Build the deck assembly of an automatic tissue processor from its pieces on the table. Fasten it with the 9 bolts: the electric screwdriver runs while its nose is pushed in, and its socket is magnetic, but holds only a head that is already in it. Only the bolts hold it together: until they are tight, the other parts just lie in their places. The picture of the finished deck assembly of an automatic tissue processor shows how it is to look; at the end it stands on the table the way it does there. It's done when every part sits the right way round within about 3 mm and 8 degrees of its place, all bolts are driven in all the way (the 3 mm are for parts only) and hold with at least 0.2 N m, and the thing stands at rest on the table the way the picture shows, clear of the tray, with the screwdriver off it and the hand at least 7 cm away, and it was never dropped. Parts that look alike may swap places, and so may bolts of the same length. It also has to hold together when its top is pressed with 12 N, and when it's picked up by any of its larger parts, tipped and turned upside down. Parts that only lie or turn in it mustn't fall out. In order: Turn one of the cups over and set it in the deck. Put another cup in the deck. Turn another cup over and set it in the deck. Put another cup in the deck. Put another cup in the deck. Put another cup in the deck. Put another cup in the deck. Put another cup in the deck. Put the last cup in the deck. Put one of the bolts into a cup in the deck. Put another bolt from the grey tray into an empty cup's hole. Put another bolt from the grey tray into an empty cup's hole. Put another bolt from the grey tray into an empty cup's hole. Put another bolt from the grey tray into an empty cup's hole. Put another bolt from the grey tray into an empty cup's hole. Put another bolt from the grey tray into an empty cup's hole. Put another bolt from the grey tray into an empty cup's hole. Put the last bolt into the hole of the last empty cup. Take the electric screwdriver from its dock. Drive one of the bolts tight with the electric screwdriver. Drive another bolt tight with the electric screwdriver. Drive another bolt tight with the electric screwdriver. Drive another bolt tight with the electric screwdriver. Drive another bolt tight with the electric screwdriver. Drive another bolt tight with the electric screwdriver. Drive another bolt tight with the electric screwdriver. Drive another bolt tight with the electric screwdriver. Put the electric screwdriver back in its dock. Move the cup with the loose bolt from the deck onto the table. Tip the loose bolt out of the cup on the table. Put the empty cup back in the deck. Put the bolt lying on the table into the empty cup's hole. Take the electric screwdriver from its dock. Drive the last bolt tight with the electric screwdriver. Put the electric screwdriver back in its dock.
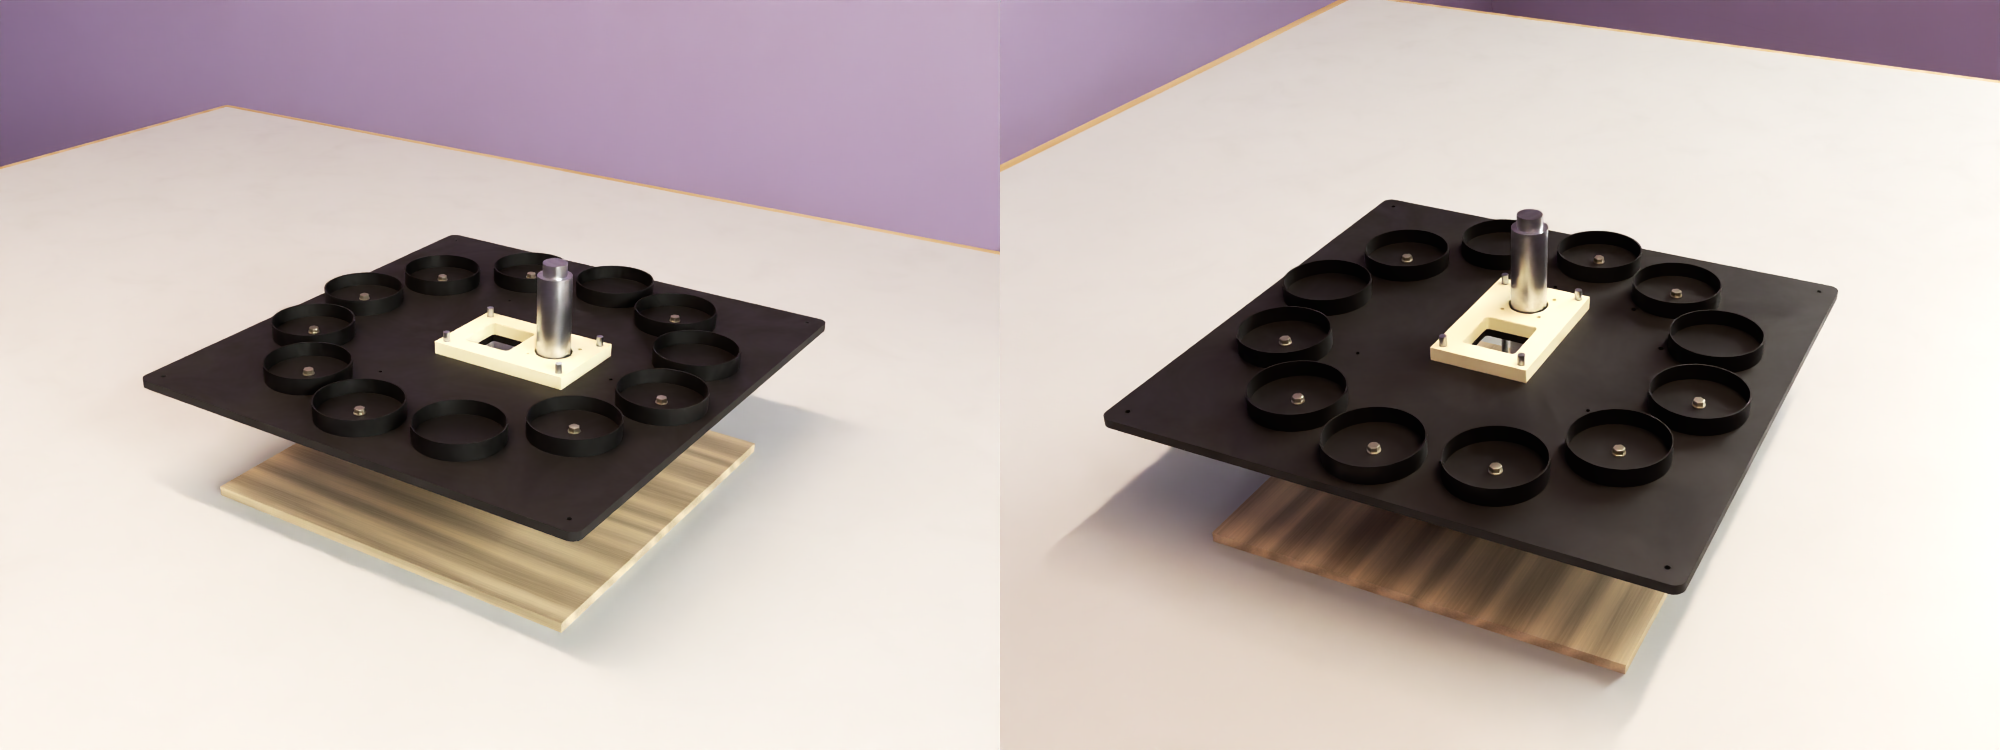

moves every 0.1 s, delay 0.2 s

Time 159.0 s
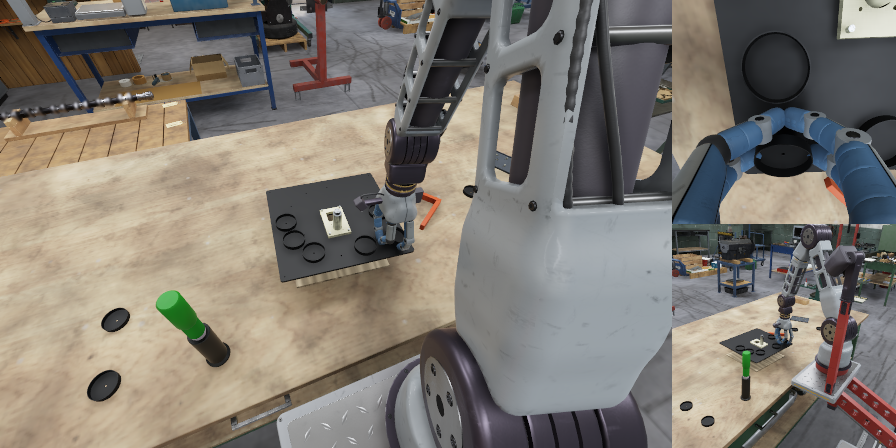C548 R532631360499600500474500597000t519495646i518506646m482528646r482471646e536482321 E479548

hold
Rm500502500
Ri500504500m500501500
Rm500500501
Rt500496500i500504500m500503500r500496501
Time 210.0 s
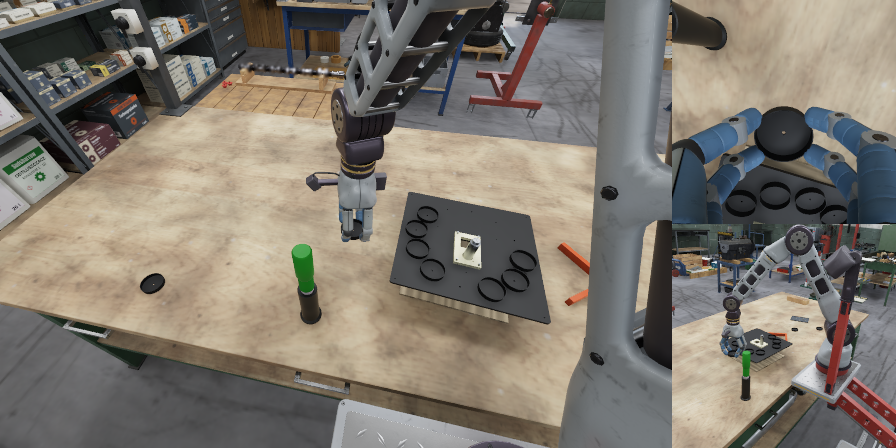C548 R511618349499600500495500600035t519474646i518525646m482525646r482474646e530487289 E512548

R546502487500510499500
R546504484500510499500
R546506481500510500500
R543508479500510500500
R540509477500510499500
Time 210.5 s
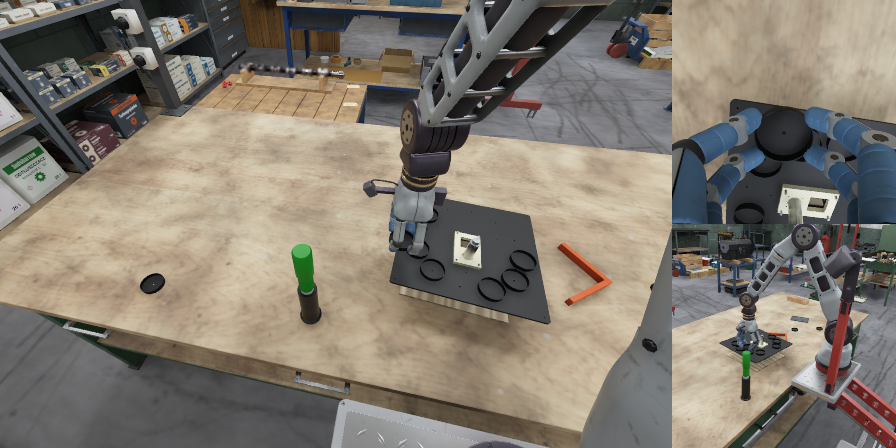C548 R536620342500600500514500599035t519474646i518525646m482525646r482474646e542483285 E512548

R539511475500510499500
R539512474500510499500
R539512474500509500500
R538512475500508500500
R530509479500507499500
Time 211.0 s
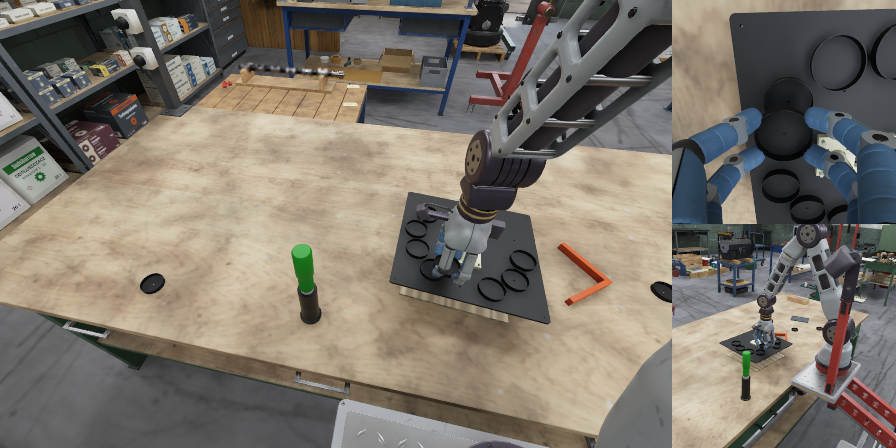C548 R558626329500600500532500595035t519474646i518525646m482525646r482474646e552481282 E512548

R520505485499505499500
R510502493
R504501498
hold
hold
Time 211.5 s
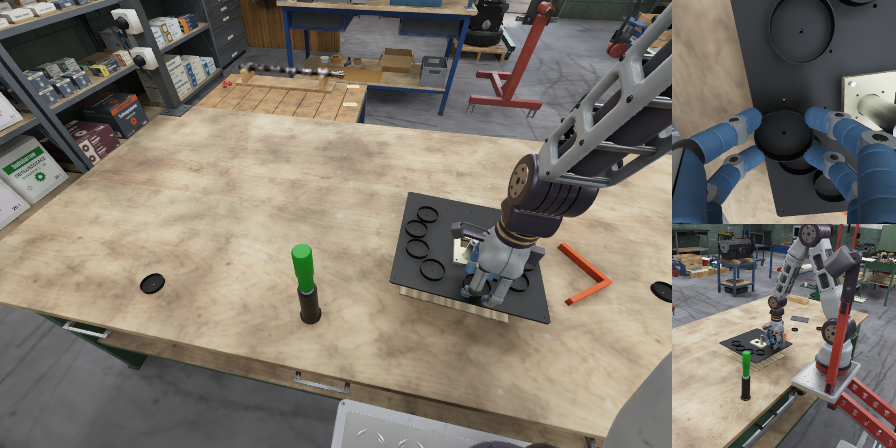C548 R569629321500600500540500591035t519474646i518525646m482525646r482474646e560482281 E512548

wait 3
Ri501488497
hold
R498500501
R497501502
R496501502
R495501502
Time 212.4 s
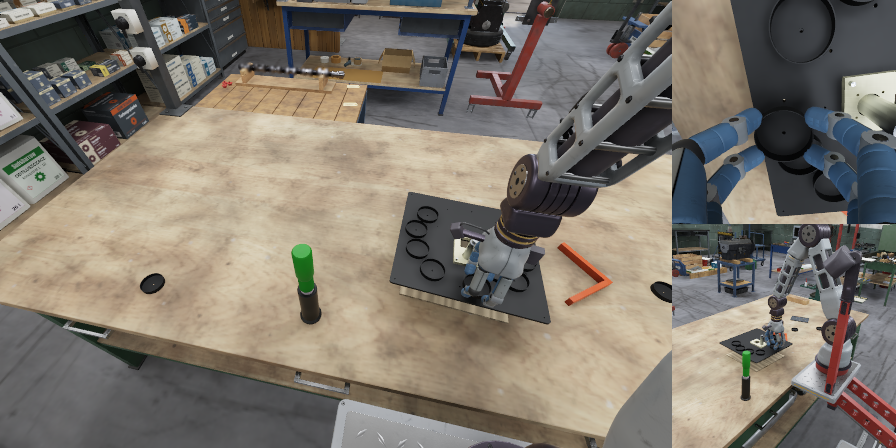C548 R569629321500600500540500592035t519475646i518525646m482525646r482474646e559482281 E512548

R495501502
R495501502
R495501502
R495501502
R496501502
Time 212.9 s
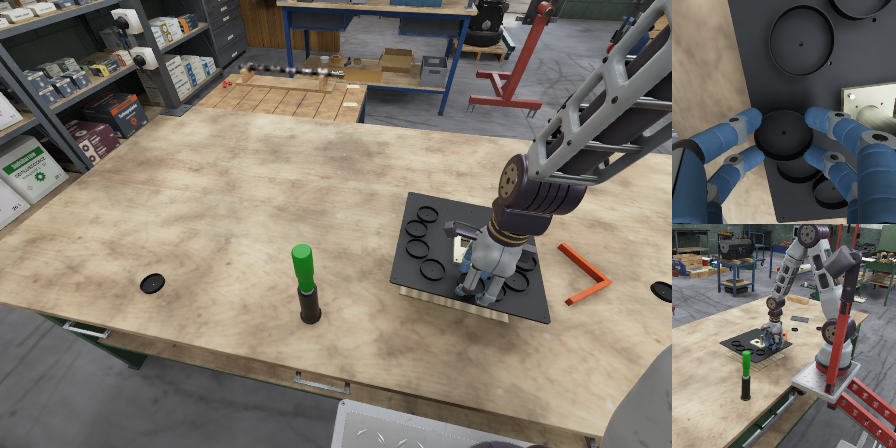C548 R567630322500600500540500592035t519475646i518525646m482525646r482474646e558482283 E512548

R495500502
R495501502
R496503502
R498504502
R499505501
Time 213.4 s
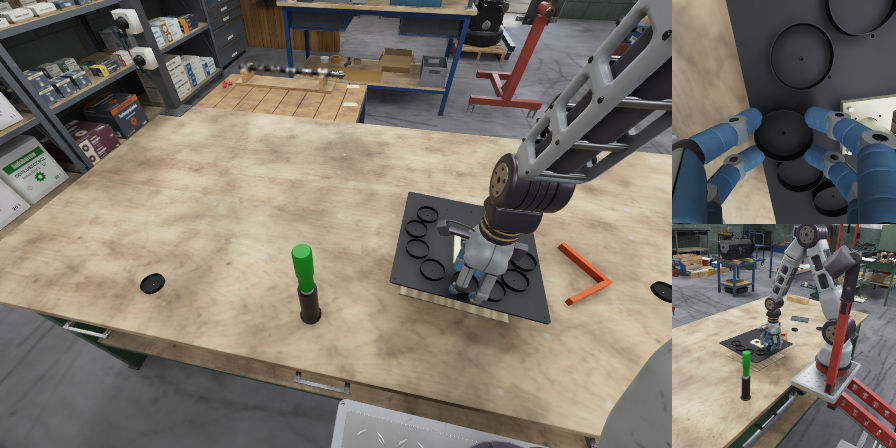C548 R564630323500600500540500592035t519475646i518525646m482525646r482474646e557482284 E512548

R499505500
R500505500
R500503500
R500502500
hold
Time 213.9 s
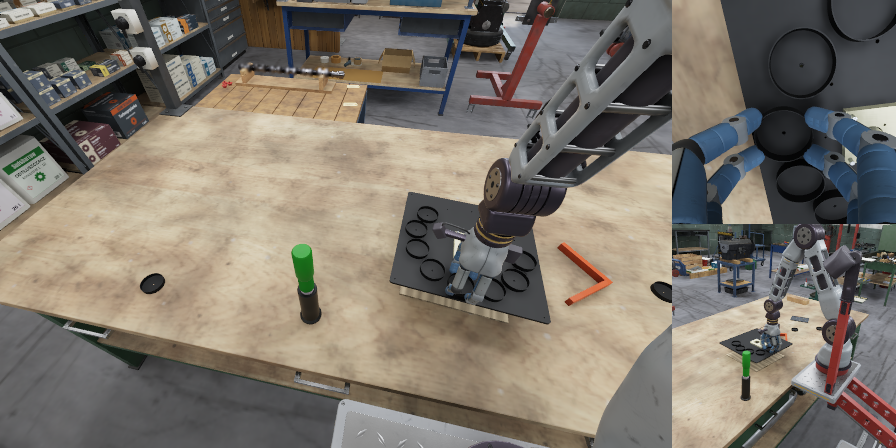C548 R564633324500600500540500592035t519475646i518525646m482525646r482474646e557484286 E512548

R500501500
R500502500
hold
R500500500
hold
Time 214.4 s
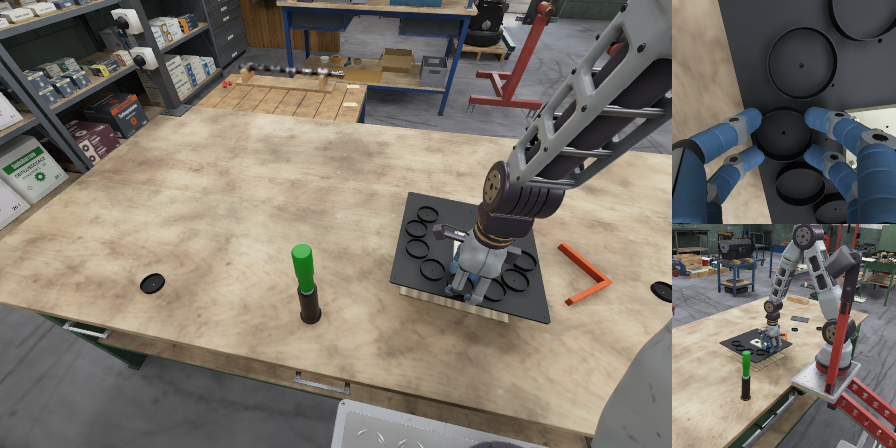C548 R564634324500600500540500591035t519474646i518525646m482525646r482474646e557484287 E512548

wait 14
Rt500508498m500489497
Rt500504499i500494499m500495499r500506499
Rt500499500i500500501m500500501r500500501
Ri500501500m500501500r500499500
hold
Rt500500499i500501499m500501499r500499499
Rt500499500i500502500m500502500r500499500
Rt500495500i500505500m500505500r500495500
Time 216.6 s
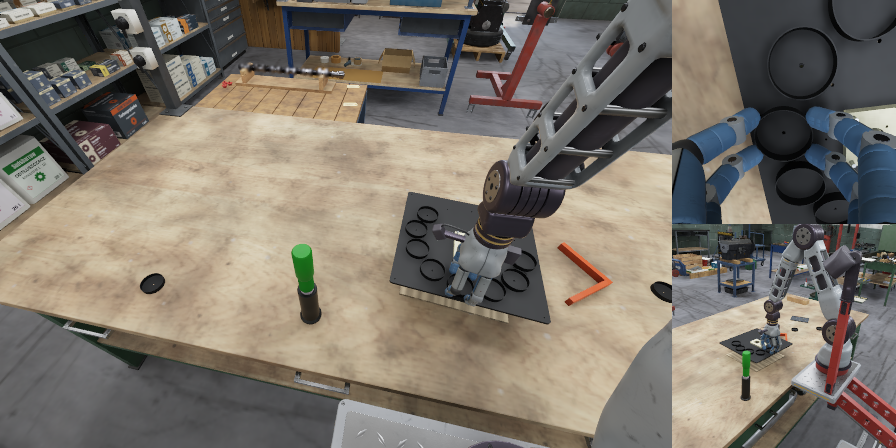C548 R564634324500600500540500592038t519473647i518527646m482527646r482472647e557484287 E512548

Rt500495500i500505500m500505500
Rt500497500i500505500r500495500
Ri500504500m500501500r500499500
Ri500501500r500501500
hold
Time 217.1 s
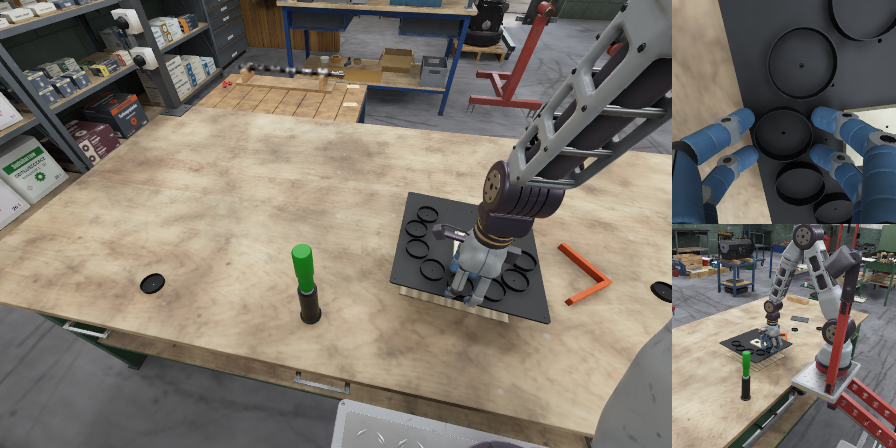C548 R564634324500600500540500592048t519468646i518532646m482532646r482467646e557484287 E512548

hold
Ri500499500
hold
hold
Ri500499500
hold
Ri500499500
hold
Ri500498501
hold
hold
Ri500499500
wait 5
Ri500499499
hold
hold
Ri500501500
hold
hold
hold
Rm500499500
hold
hold
hold
hold
E503500
E518500
E538500
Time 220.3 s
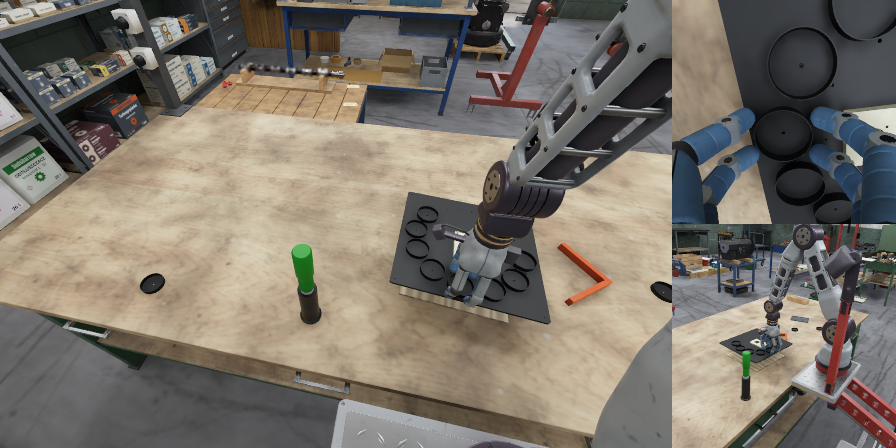C548 R564634324500600500540500592046t519468646i518531646m482531646r482469646e557484287 E512548

E549500
E541500
hold
hold
hold
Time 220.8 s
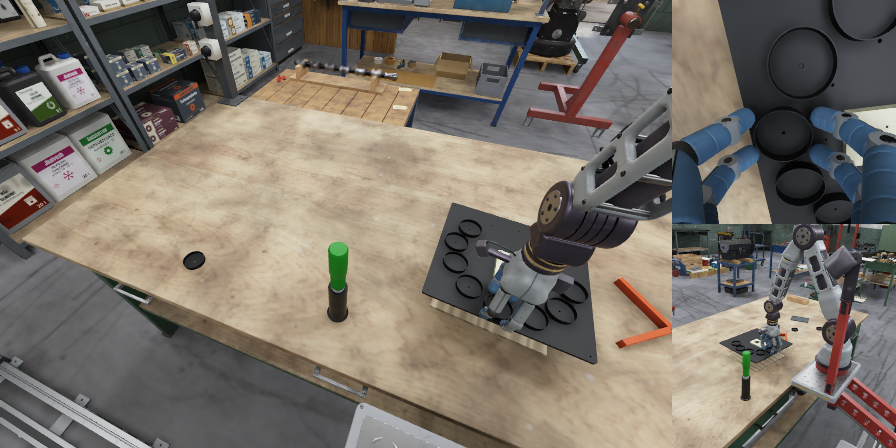C548 R579626313500600500555500584046t519468646i518531646m482531646r482469646e567477277 E522548

hold
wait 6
R500497500
R499490501
R496482502m500501500
R490476503i500501500
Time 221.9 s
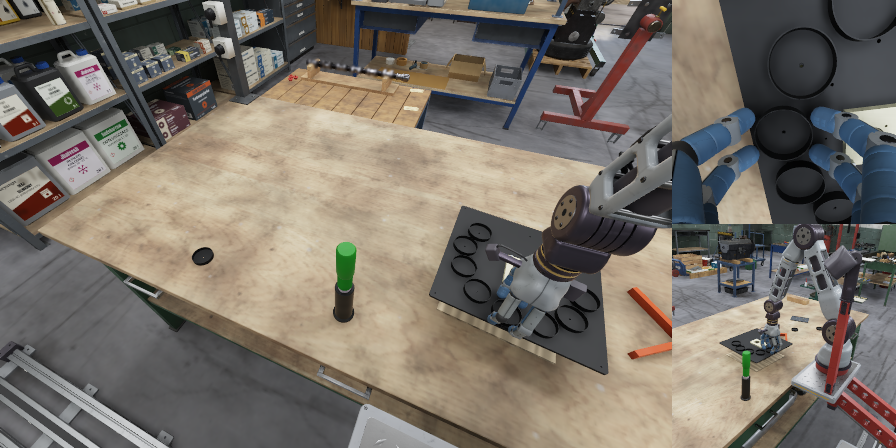C548 R582625310500600500558500582046t519468646i518531646m482531646r482469646e568476275 E523548

R486472504r500499500
R485467504
R483463505t499499500m500501500
R480459506
R475459507
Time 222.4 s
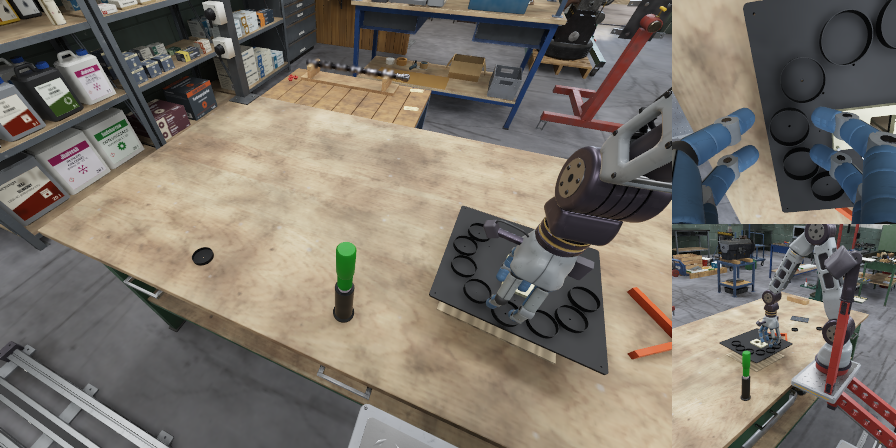C548 R576610312500600500558500582047t519468646i518531646m482531646r482468646e561470263 E523548

R469462508
R463467511i500501500m500501500r500499500
R459473513
R456480513i500502500
R454485513
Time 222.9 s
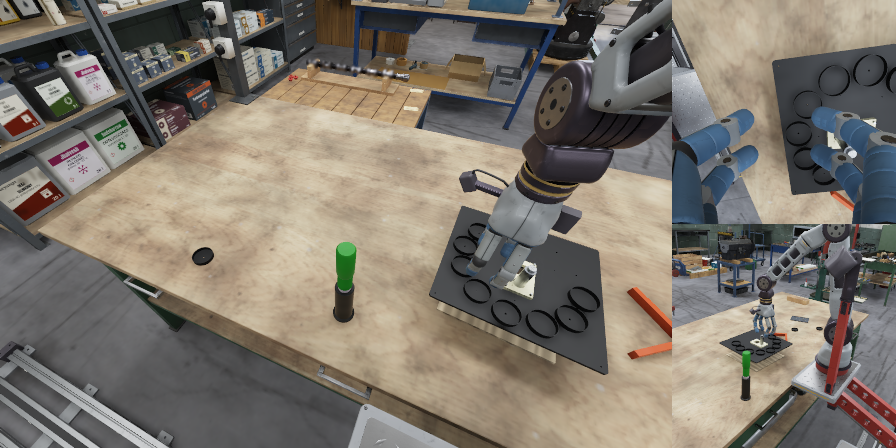C548 R560590316500600500558500582048t518467646i518532646m482532646r482468646e553465247 E523548

R453488514t500499500m500501500r500499500
R453490514
R452492514
R451494513
R451496514t500499500i500501500m500501500r500499500
